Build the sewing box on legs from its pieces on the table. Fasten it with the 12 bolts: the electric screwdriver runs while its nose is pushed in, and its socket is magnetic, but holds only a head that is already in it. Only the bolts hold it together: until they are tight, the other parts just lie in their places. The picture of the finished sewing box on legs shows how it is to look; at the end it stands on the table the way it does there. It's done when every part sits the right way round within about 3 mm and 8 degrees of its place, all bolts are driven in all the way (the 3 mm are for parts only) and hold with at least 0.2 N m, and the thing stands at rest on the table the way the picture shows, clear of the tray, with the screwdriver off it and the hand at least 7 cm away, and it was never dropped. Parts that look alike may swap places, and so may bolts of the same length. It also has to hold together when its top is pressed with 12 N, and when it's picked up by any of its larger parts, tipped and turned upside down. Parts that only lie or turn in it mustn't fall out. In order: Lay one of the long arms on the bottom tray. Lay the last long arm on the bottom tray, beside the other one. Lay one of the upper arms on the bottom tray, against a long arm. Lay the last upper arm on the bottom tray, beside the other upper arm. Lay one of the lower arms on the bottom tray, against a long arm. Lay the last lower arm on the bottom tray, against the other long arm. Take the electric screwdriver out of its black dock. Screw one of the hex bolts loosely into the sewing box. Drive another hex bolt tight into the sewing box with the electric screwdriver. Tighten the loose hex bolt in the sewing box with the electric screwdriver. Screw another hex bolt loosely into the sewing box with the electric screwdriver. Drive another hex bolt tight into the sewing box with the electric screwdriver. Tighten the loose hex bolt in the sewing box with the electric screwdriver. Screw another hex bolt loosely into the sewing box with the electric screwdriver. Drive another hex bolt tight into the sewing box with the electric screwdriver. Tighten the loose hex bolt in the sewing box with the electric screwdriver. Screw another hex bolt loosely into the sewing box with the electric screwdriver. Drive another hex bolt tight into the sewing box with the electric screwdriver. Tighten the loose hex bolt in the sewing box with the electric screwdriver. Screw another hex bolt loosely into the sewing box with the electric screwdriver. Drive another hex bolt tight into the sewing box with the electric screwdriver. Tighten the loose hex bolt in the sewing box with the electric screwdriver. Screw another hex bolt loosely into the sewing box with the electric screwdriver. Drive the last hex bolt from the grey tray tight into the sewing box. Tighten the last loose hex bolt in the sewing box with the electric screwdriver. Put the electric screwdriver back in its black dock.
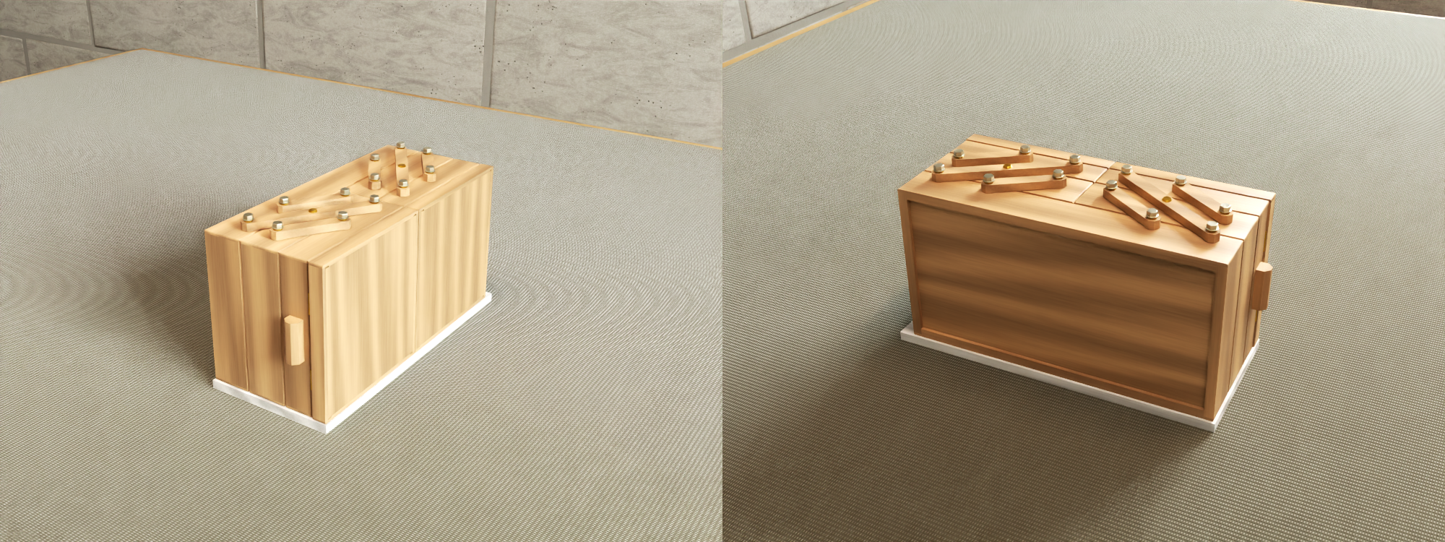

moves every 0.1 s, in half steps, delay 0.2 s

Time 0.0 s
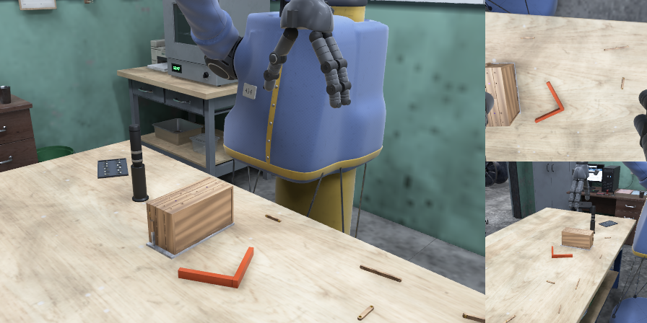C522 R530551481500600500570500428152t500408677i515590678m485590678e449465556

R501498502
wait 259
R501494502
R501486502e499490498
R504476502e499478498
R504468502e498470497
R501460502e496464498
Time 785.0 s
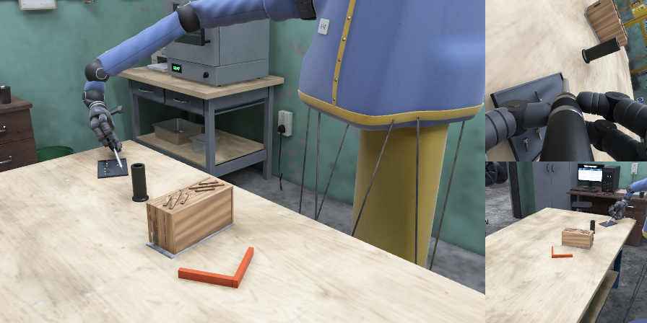C522 R389631620543543420475421444016t500476658i515518659m485512659e449533728

hold
hold
hold
hold
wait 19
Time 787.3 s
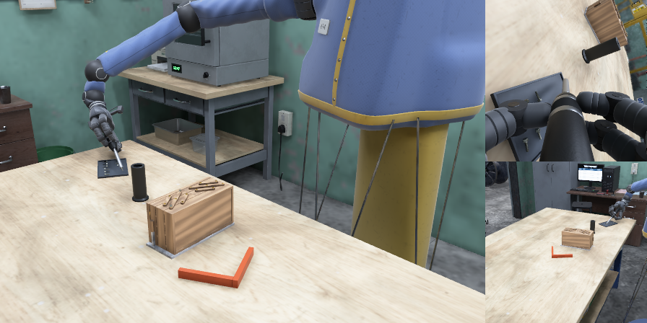C522 R389631620543543420475421444016t500476658i515518659m485512659e449533728

hold
hold
hold
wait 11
Ri500488495
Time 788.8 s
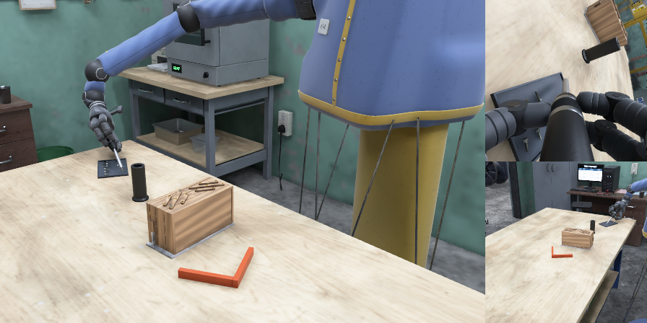C522 R389631620543543420475421444016t500476658i515518659m485512659e449533728

hold
hold
hold
hold
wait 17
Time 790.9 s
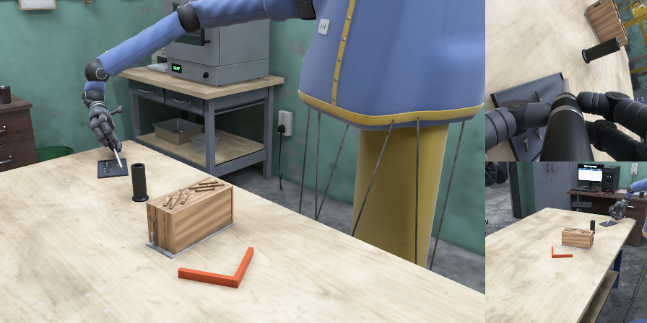C522 R389631620543543420475421444016t500476658i515518659m485512659e449533728

hold
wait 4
Rm500493497
hold
hold
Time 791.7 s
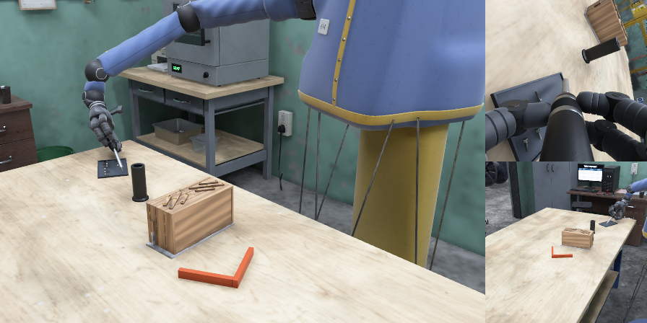C522 R389631620543543420475421444016t500476658i515518659m485512659e449533728

hold
hold
hold
hold
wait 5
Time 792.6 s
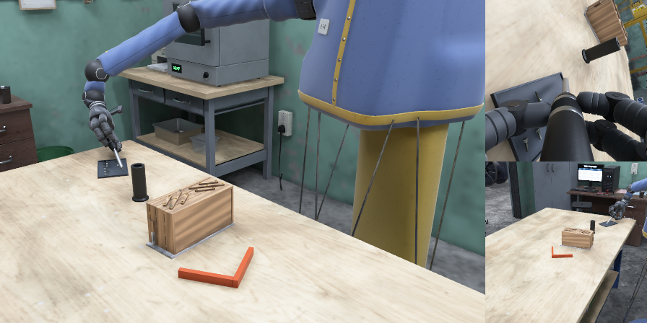C522 R389631620543543420475421444016t500476658i515518659m485512659e449533728

R504474498504500502500
R504446494508500504500
R504416494512500508500
R506396494516498508500
R508388488518498510500
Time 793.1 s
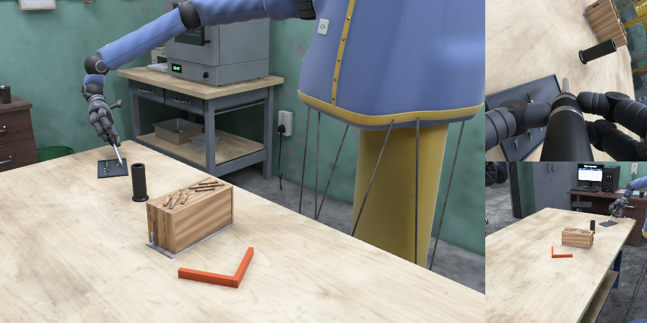C522 R389621620541548422477423440016t500476658i515518660m485512660e451528732

R512390480518498510500
R523398464518498510500m500493496e500454504
R531408446520498510500
R541426431520498510500
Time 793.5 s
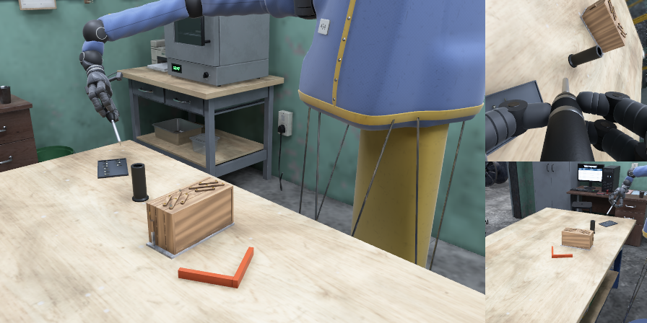C522 R392599616537561430483430431016t500476658i515518660m485512660e453517736

R549442421520498510500
R551458413518498510500e472480468
R553470409516498510500
R555478407516498508500
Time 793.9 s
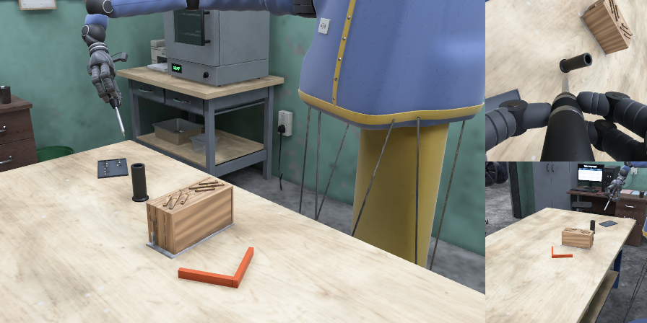C522 R401587599532573440489440421016t500476658i515518660m485512659e449512732

R555480407516498508500e459482443
R555484407516498510500
R555482409516498510500
R555480407516498508500
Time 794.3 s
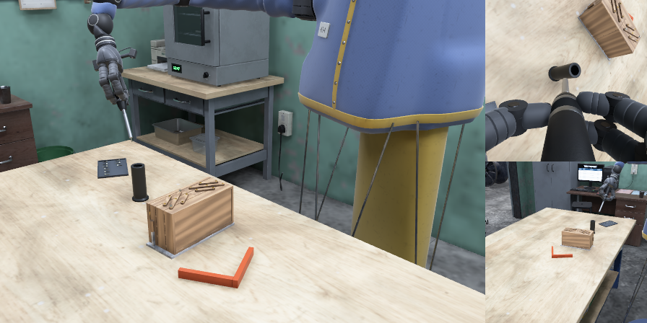C522 R414584577527583451495450413016t500476658i515519660m485512659e441508719

R555486405516500508500
R553484405514500510500i500487494e453474401
R555484407514498510500
R555486409516498508500
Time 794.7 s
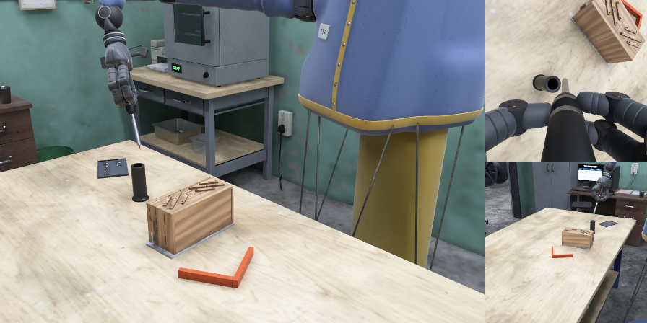C522 R425581556521590461498461408016t500476658i515518660m485512659e430503699

R557492409516498508500e464472377
R555486407516498510500e472450372
R557488407516500510500e482430366
R557490407516500510500e490438362
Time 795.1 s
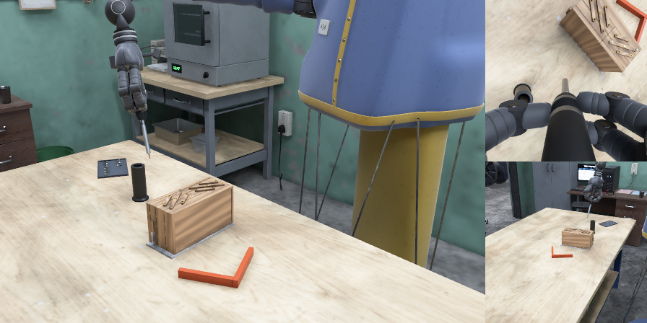C522 R435580539517594471501471404016t500476658i515518660m485512659e422495671

R555488407516498508500
R555492409516498508500e502468356
R555490407514498510500
R557492407514500510500
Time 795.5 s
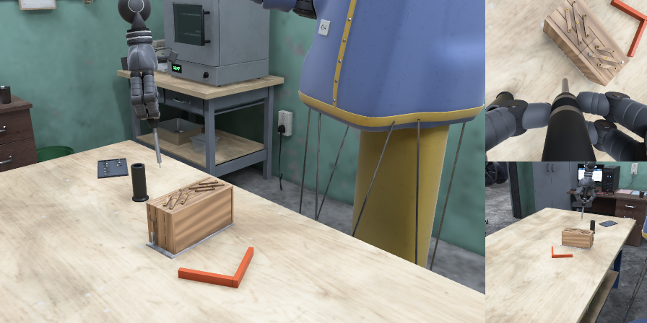C522 R447579519511598483504483402016t500476658i515518660m485512659e421483639

R559496407516500508500e532470348
R557498409516498508500e550440351
R551500415516498510500e558438361
R539504437512498508500e552454391
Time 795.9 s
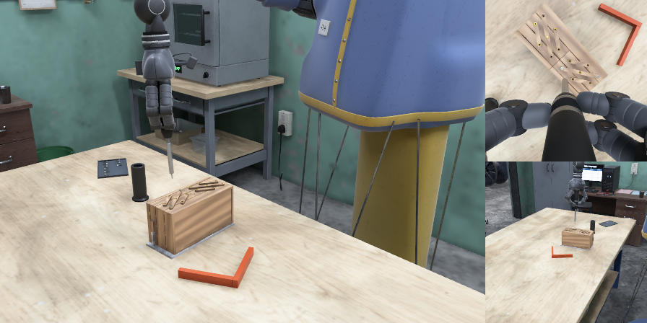C522 R458579499505600495505495400016t500476658i515519660m485512659e428474606

R525516460508500506500e541466425
R510512482504500504500
Re510492486
hold
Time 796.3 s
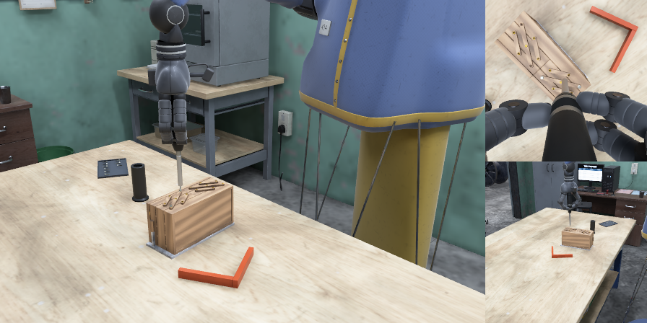C522 R464582489500600503506503400016t500476658i515519660m485512659e438466588

hold
hold
hold
hold
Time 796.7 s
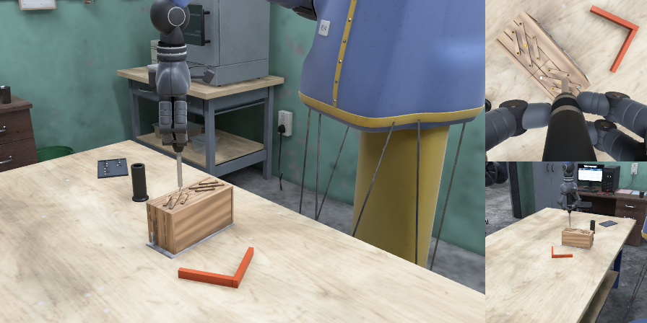C522 R464582490500600502506502400016t500476658i515519660m485512659e438465588

hold
hold
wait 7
Rt500512494
hold
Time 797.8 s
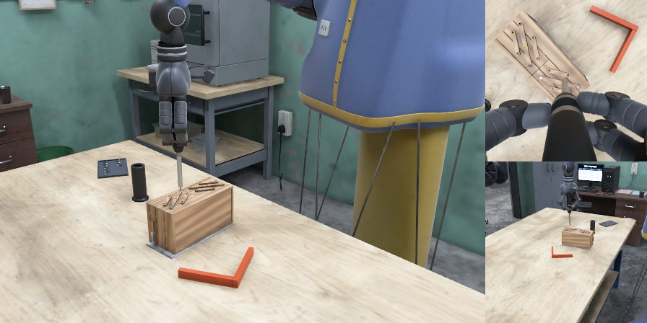C522 R464582490500600502506502400016t500476658i515519660m485512659e438465588

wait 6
Ri500487493
hold
hold
hold
Rm500494497
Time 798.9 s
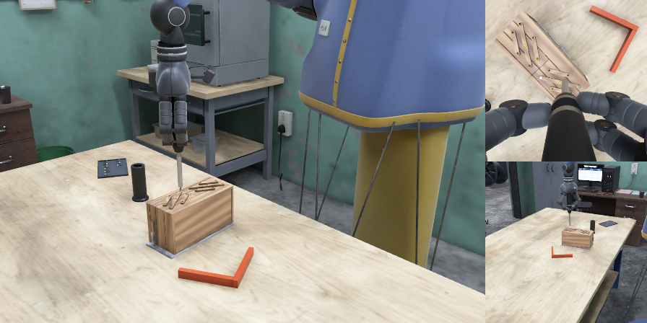C522 R464582490500600502506502400016t500476658i515519660m485512659e438465588

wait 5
Ri500486493
hold
hold
hold
hold
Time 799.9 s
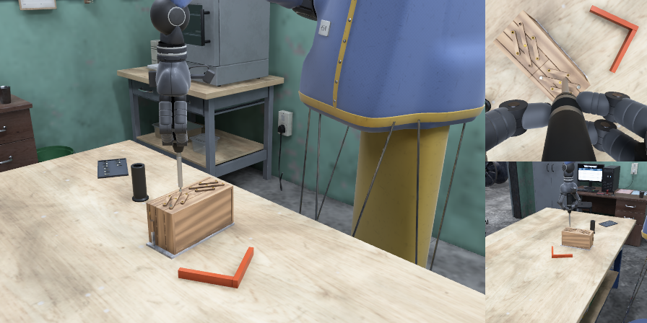C522 R464582490500600502506502400016t500476658i515518660m485512659e438465588

hold
hold
hold
hold
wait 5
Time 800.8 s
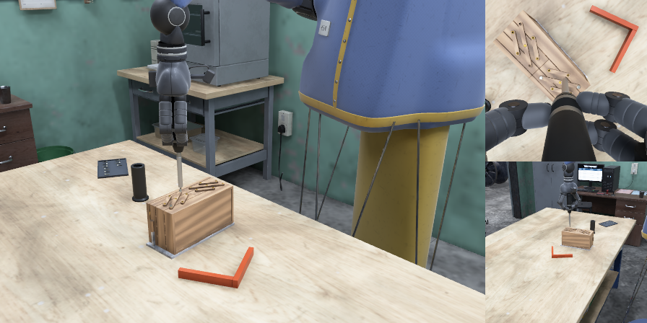C522 R464582490500600502506502400016t500476658i515518660m485512659e438465588

hold
hold
hold
hold
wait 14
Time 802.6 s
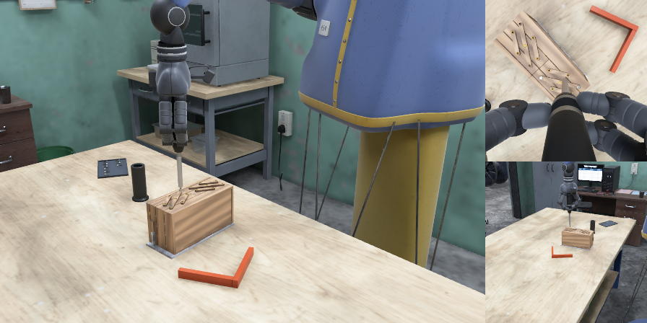C522 R464582490500600502506502400016t500476658i515518660m485512659e438465588

hold
Ri500486492
hold
hold
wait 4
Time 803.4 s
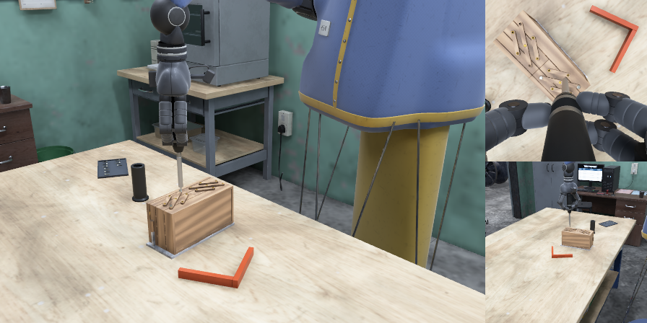C522 R464582490500600502506502400016t500476658i515518660m485512659e438465588

hold
hold
hold
hold
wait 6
